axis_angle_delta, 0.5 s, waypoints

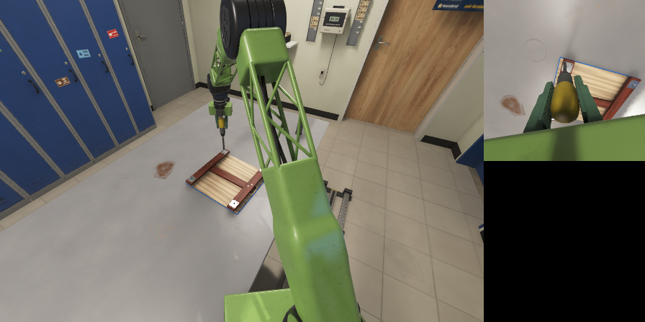R 922 212 184, 3 0 -100, -18 -98 0, 34. Base. Head -5 42. Camera 23 187 748, 74 -7 -67, -9 -100 0

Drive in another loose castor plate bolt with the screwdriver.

position: 0.1 0.0 -0.1; rotation: -0.11 -0.99 -0.01 0.6; gripper: 2.2
base: 0.0 0.0 0.0
head: 0.1 0.1
